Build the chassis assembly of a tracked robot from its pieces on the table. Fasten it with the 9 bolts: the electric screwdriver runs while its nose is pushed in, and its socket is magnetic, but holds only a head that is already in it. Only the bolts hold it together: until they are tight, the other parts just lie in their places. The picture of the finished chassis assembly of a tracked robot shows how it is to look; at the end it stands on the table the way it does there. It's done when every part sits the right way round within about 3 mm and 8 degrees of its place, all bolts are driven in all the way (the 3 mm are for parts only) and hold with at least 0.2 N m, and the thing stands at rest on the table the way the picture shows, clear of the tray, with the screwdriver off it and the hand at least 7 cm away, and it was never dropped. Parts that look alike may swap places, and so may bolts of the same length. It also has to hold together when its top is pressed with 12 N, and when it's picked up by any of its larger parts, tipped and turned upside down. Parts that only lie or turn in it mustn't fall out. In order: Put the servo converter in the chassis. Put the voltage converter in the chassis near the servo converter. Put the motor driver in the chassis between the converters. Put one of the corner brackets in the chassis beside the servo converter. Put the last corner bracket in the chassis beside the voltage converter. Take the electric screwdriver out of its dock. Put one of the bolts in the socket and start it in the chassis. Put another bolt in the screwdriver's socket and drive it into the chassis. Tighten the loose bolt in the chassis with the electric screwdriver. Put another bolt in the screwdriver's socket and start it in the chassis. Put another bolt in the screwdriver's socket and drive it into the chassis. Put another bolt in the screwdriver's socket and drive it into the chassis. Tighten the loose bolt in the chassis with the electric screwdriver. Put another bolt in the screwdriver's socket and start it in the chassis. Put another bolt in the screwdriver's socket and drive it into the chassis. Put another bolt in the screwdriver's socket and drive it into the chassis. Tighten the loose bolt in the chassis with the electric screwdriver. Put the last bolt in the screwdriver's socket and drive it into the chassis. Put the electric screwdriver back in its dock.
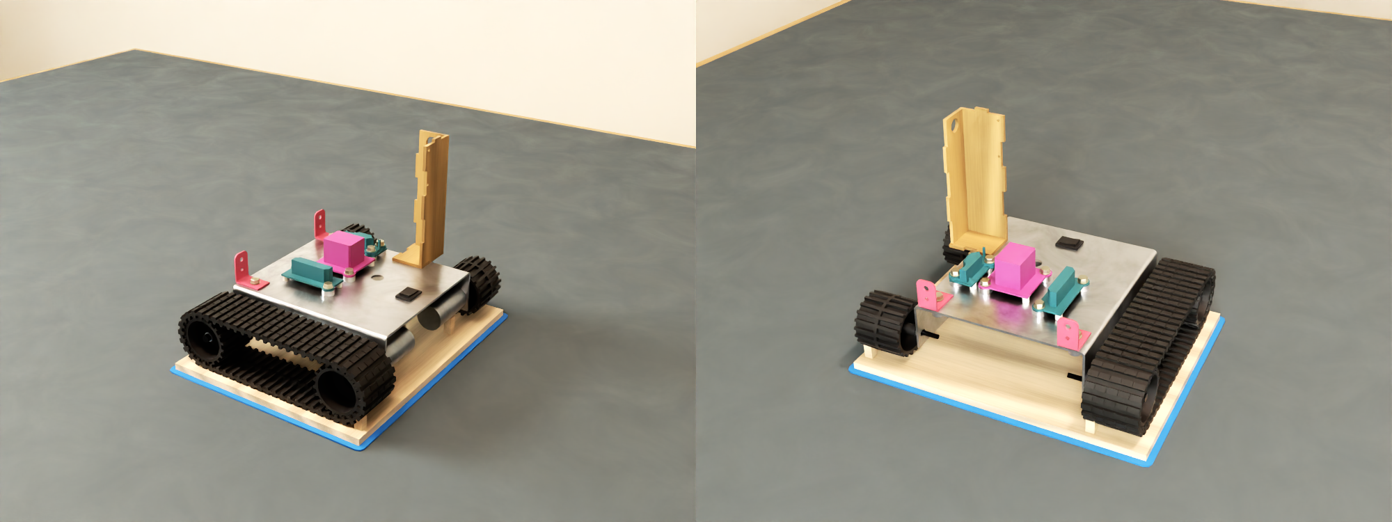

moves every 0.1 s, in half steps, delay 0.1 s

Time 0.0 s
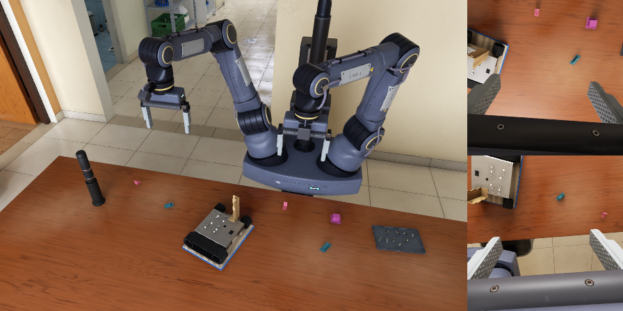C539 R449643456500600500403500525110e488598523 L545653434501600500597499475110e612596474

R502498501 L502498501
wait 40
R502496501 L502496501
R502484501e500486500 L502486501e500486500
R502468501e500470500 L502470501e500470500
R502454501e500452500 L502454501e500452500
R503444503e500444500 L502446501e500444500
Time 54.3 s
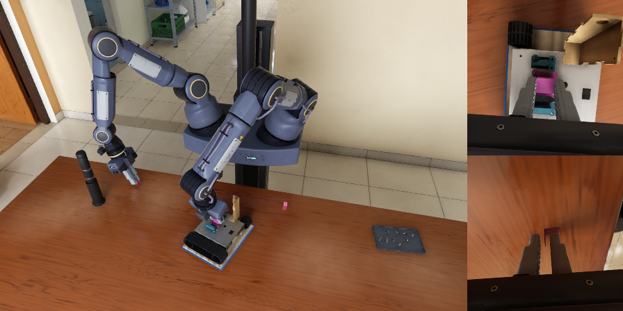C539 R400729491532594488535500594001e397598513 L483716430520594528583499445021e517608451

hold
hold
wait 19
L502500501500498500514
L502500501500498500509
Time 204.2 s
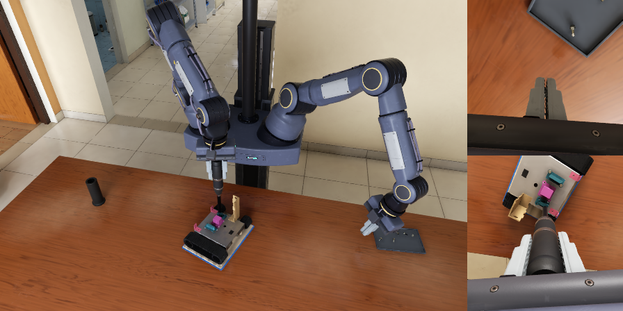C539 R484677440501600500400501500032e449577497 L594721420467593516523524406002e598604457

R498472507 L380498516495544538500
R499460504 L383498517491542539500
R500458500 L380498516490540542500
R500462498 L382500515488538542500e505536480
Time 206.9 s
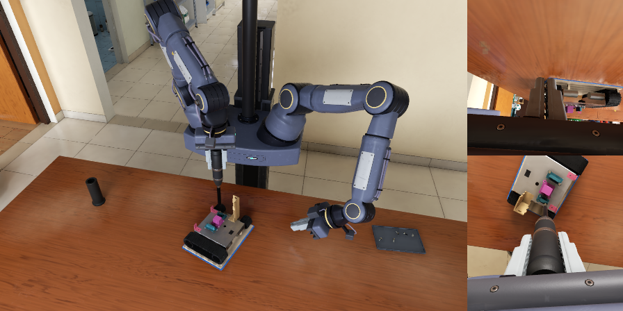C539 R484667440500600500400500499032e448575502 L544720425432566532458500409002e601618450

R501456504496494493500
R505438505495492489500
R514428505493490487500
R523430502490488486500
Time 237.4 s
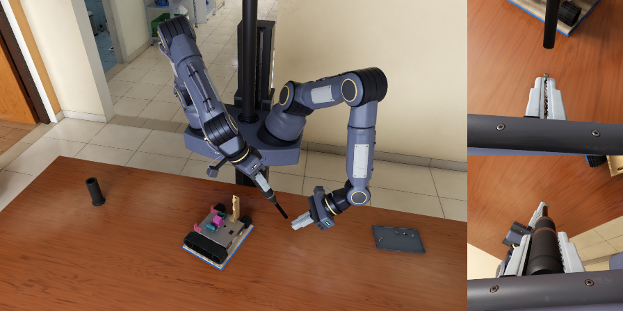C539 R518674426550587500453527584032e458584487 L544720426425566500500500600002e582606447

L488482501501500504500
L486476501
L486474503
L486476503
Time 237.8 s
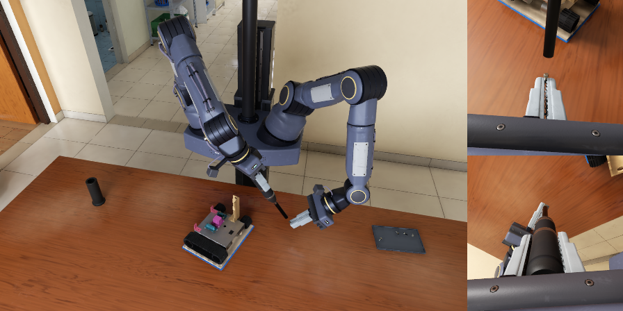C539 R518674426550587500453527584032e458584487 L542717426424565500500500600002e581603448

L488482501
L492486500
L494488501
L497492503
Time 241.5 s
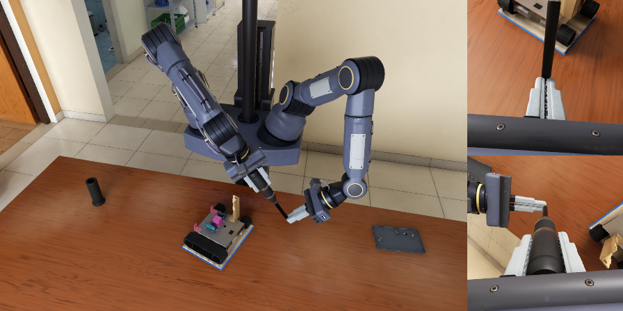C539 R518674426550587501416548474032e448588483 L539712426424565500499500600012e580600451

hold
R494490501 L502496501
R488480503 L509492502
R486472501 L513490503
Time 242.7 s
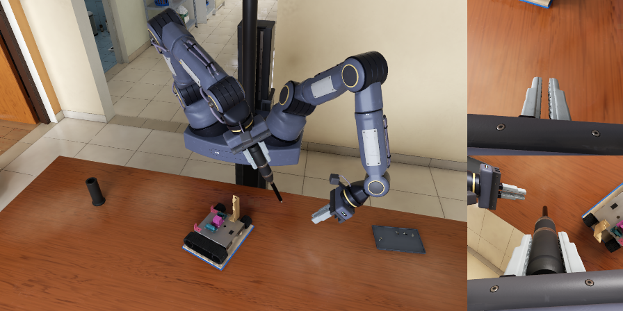C539 R514650427536593500410535474032e451580492 L566714427439579511533513593008e583598453

R430478524500500516500 L604514505486546479500
R422488526500500516500 L604514505489546480500
R422490526500498516500 L600514504491548482500e504522483
R424494525500498518500 L602516505494550483500
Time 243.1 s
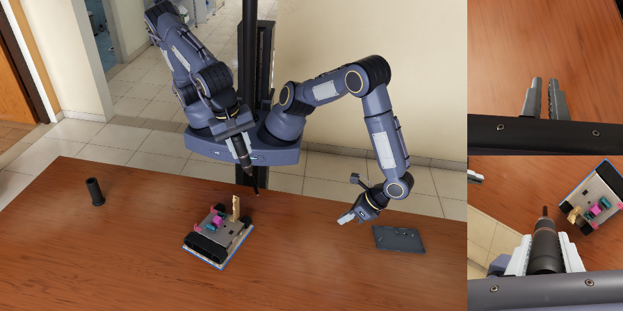C539 R499647432525597500407524474032e447576500 L588717428456587521564514576008e585602451

R426498525500500518500 L602516505494550485500
R441514521500500516500 L602514505496550484500
R459530518498500517500 L603514507499550486500
R481554513500500518500 L602514505501550487500
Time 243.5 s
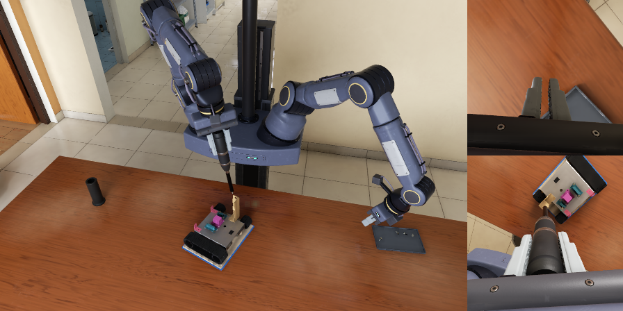C539 R487651436512599500404512474032e445574504 L609720428475591532588508547008e588608448

R500570508500500516500 L600516506504548491500
R511572503500500515500 L588512505506542492500
R511562503499500511500 L571510505506536492500
R507550504500500506500 L546512503503524495500
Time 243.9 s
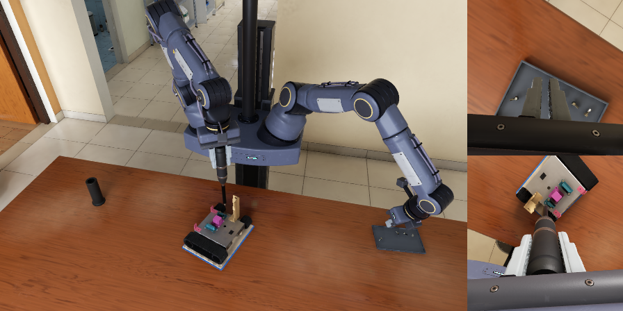C539 R488665437501600500404501474032e450576499 L628723429491591541598501518008e592616445

R503544505 L525516502501514498500
R500536502 L513518501501506498500
R499524502 L502514501
R497512503 L499508502
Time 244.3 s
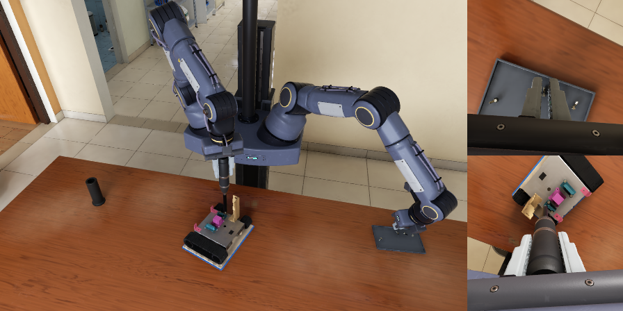C539 R489673437500600500404500474032e452578496 L632727429495590542599500511008e593621444

hold
hold
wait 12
R499498502 L499502502
L499508502
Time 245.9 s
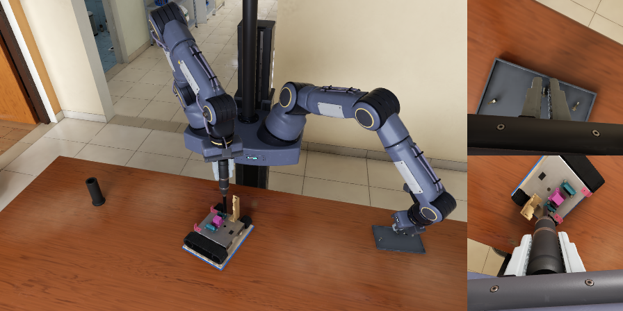C539 R489674437500600500404500474032e452578496 L632727429495590542599500512008e593621444

R499500502 L499510502
R499502502 L499508502
R499502502 L500506502
L500504502
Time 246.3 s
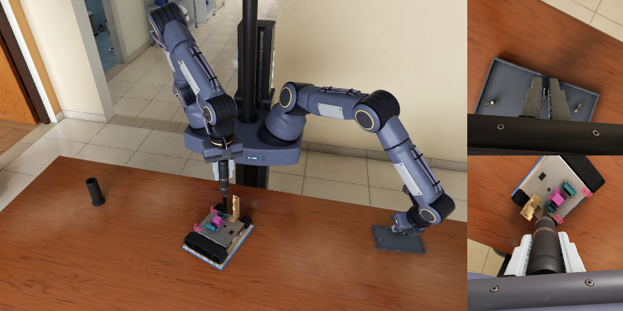C539 R489675437500600500404500474032e452578495 L632729429495590542599500512008e593623443

R499498504
R499498504 L499500502
L499500502500500500492
hold
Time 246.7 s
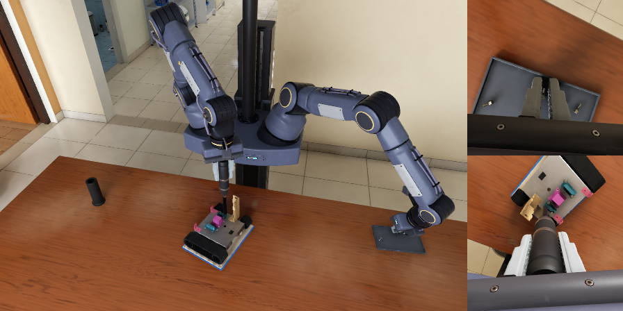C539 R489675437500600500404500474032e452578495 L632730429495591542599500512008e594623443

hold
R500498502
hold
R498496500
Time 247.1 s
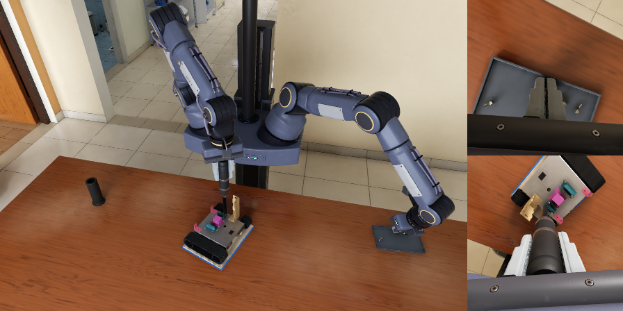C539 R489675437500600500404500474032e452578495 L632730429495590542599500512002e594623443

hold
R499498502
R499500504
hold
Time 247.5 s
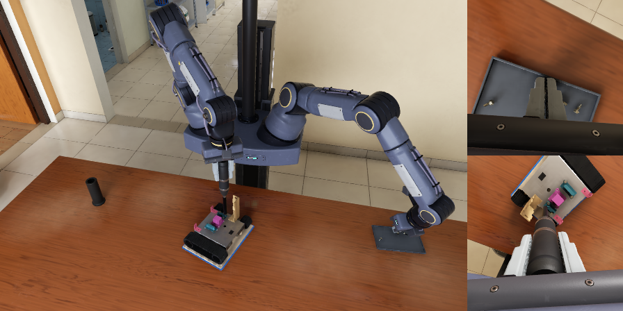C539 R489675437500600500404500474032e452578495 L632730429495590542599500512002e594623443

hold
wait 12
R499498502
R500500502
R499502502
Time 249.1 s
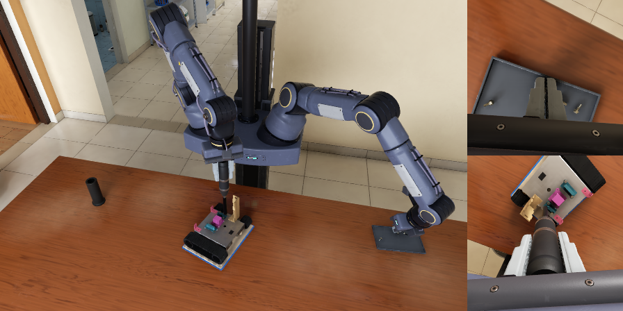C539 R489676437500600500404500474032e452578495 L632730429495590542599500512002e594623443

hold
R499500502
hold
R499498502
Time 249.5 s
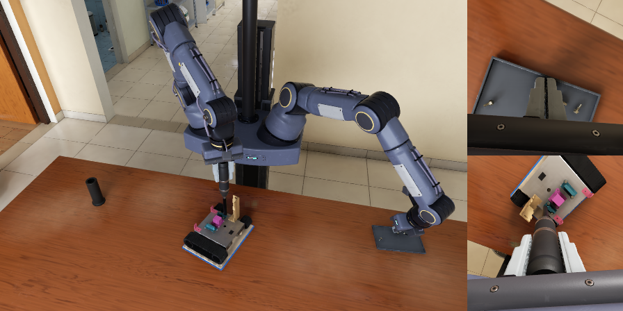C539 R489676437500600500404500474032e452578495 L632730429495590542599500512002e594623443

R499498502
hold
R500498502
hold
R498498500
hold
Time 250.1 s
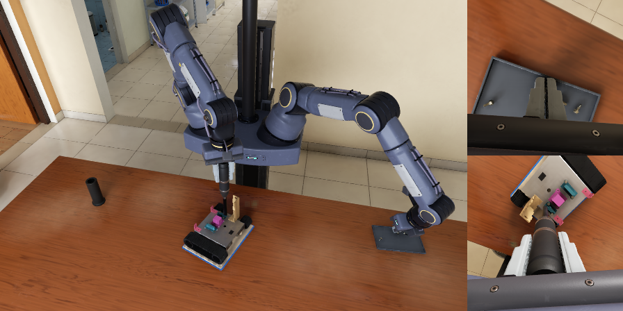C539 R489677437500600500404500474032e452579494 L632730429495590542599500512002e594623443

R499500502
R499500504
hold
hold
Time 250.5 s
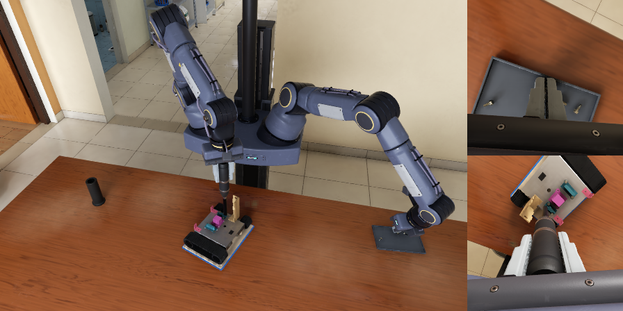C539 R489677437500600500404500474032e452579494 L632730429495590542599500512002e594623443

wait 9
R499502502 L499496502
R499504502 L499488502
R499506502 L497480503498502500500
R499508502 L494476501499504502500
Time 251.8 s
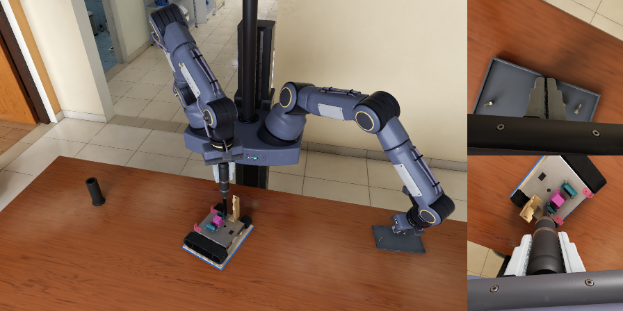C539 R489677437500600500404500474032e452579494 L632729429495590542599500512002e593622443

R499508502 L484476500498510507500
L465478499495522514500
L442476498491536523500
L417474498489550532500e482452517
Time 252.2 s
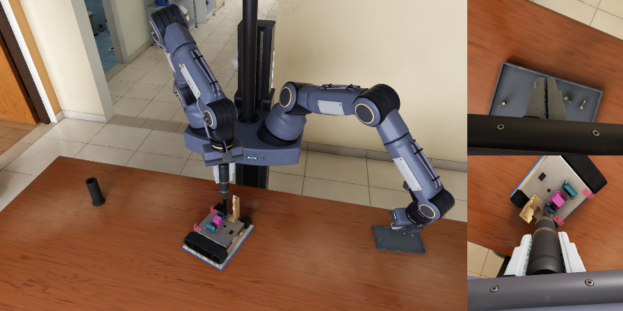C539 R489677437500600500404500474032e453579494 L627725429494591540600507500002e592615446

L400476496484562537500
L392482496481568538500
R499506502 L387488495479572538500
L384492496479572538500
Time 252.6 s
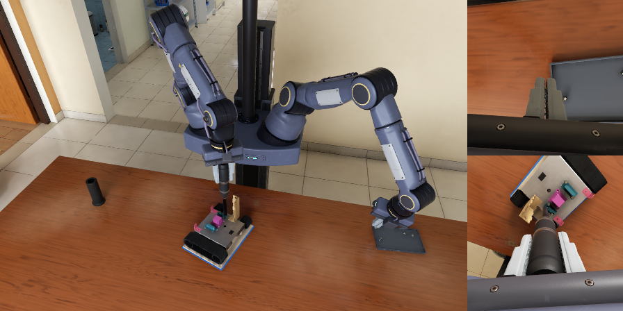C539 R489677437500600500404500474032e452579494 L607721428486593534585529456002e589605451

L382496497477574539500
L384498498474572535500
L384498496471572534500
L381496495469572534500
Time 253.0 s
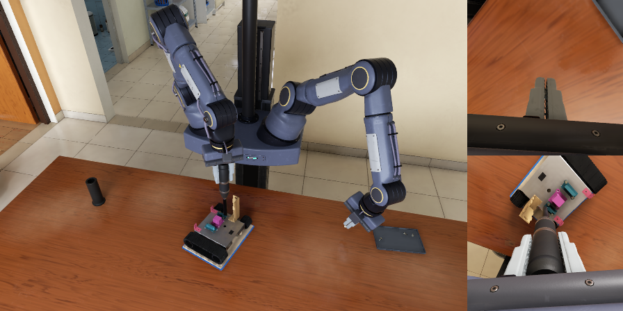C539 R489678437500600500404500474032e453579494 L583721427478593528541535416002e589601454

L386496496469572533500
L386498496467570531500
R499506502 L394500498468566527500
L409502498472556521500
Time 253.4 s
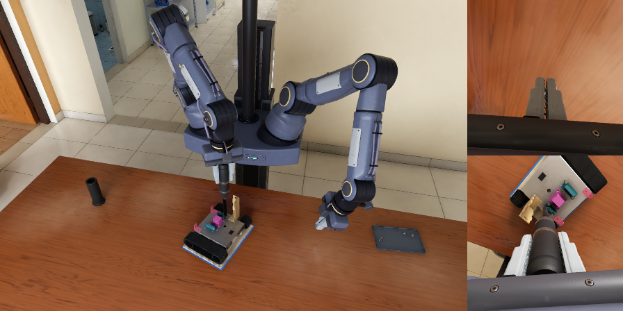C539 R489678437500600500404500474032e453579494 L559721425469593520487517402002e590601454

L430500499477542516500
L452496500486526510500
L474492502493514506500
L484490502497506503500
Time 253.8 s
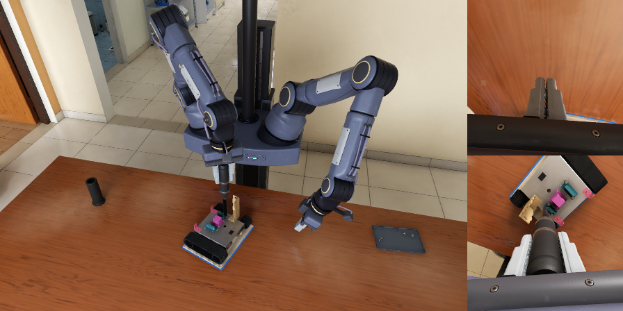C539 R489678437500600500404500474032e453579494 L546721425465592517460501409002e590602453

L495492503
hold
hold
R499506502
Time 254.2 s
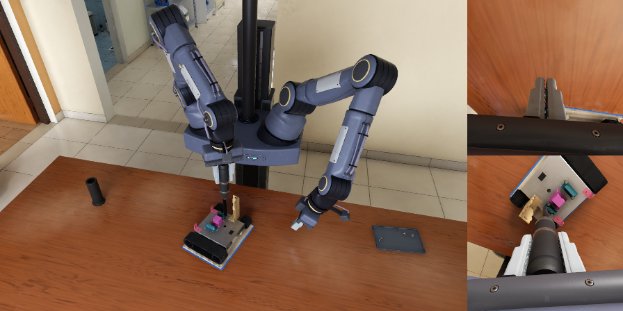C539 R489678437500600500404500474032e453579494 L545719425464592516458500409002e590602454

hold
hold
hold
hold
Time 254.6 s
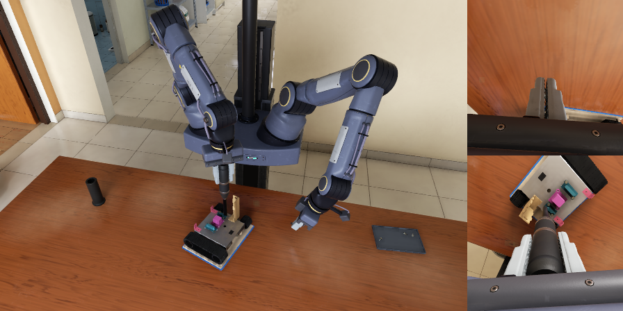C539 R489678437500600500404500474032e453579494 L545720425464592517458500409002e590602454

hold
hold
R499506502
hold
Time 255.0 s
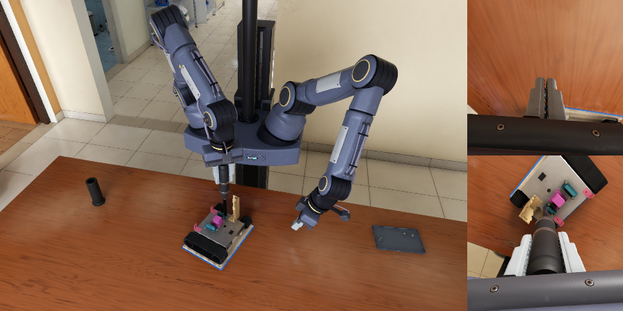C539 R489678437500600500404500474032e453579494 L545720425464592517458500409002e590602454

hold
hold
hold
hold
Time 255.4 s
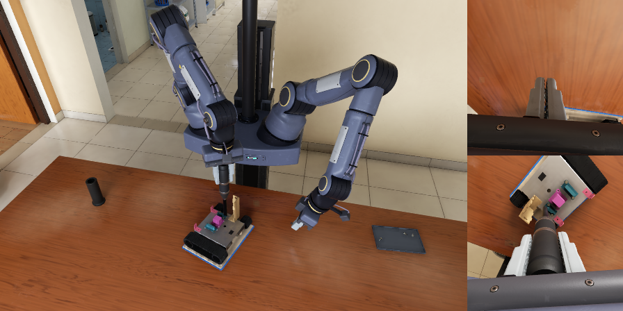C539 R489678437500600500404500474032e453579493 L545720425464592517458500409002e590602454

hold
hold
hold
hold
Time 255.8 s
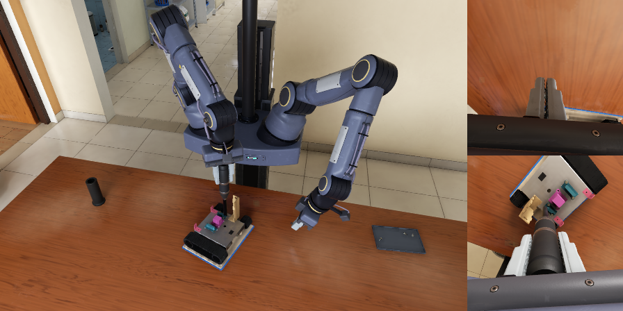C539 R489678437500600500404500474032e453579493 L545720425464592517458500409002e590602454

hold
hold
hold
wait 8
R499498502
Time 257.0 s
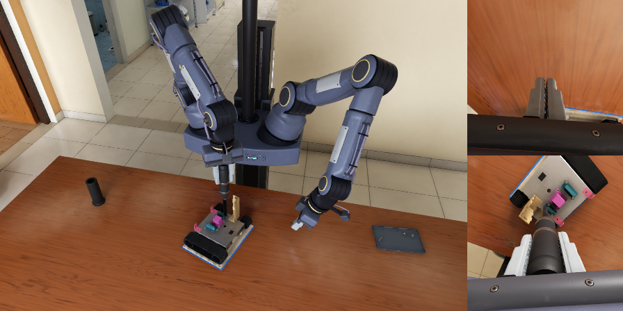C539 R489678437500600500404500474032e453579493 L545720425464592517458500409002e590602454

R499490502
R499478502
R499466504
R497458505
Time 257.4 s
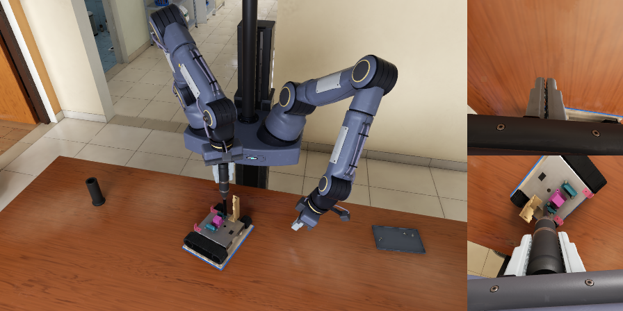C539 R489675437500600500403500474032e452578495 L545720425464592517458500409002e590602454

R495466505
R489476507
R484486510
R481492513
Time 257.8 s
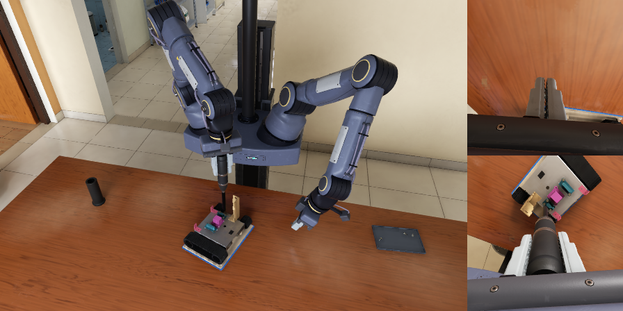C539 R487670438500600500404500474032e450577498 L545719425464592517458500409002e590602454

R481494513
R484506510
R491518506
R497524505
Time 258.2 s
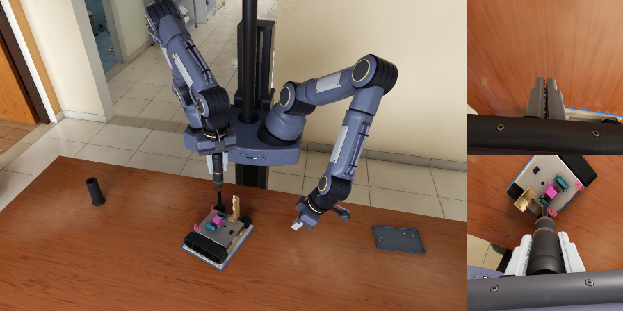C539 R484672440500600500404500474032e449576499 L545719425464592517458500409002e590602454

R499522504
R499514502
R499504502
hold
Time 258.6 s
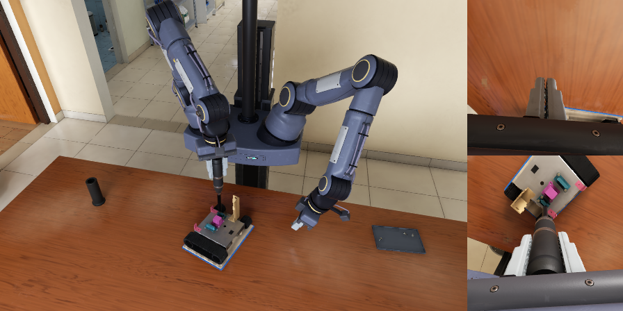C539 R484675440500600500404500474032e449577498 L545720425464592517458500409002e590602454

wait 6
R499498502
R499500504
R499502504
hold
hold
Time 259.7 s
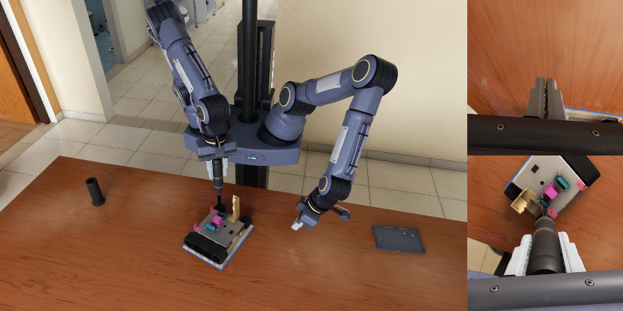C539 R484676440500600500404500474032e449577498 L545720425464592517458500409002e590602454

R497498503
hold
R499500502
R500498502
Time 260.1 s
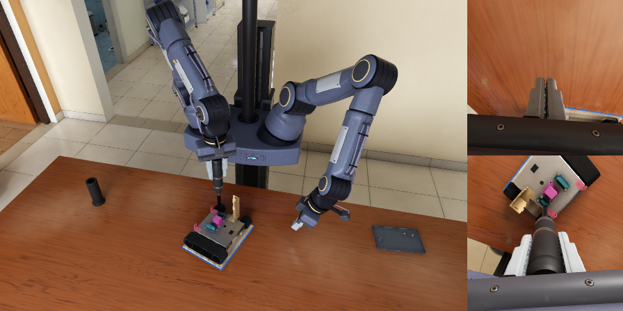C539 R484676440500600500404500474032e449577498 L545720425464592517458500409002e590602454

hold
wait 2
R498498500
R499500502
hold
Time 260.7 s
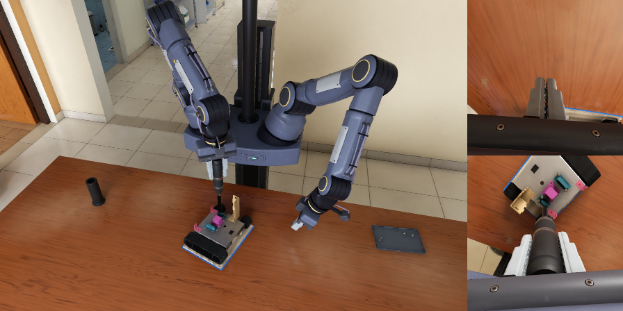C539 R484676440500600500404500474032e449577498 L545720425464592517458500409002e590602454

hold
hold
hold
hold
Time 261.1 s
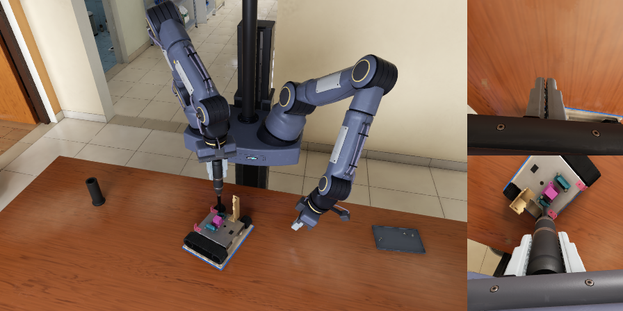C539 R484677440500600500404500474032e449577498 L545720425464592517458500409002e590602454

hold
hold
hold
hold
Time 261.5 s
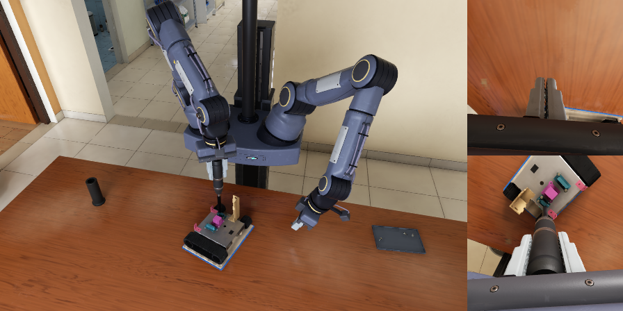C539 R484677440500600500404500474032e449577498 L545720425464592517458500409002e590602454

hold
R500500502
R500502502
R499506502
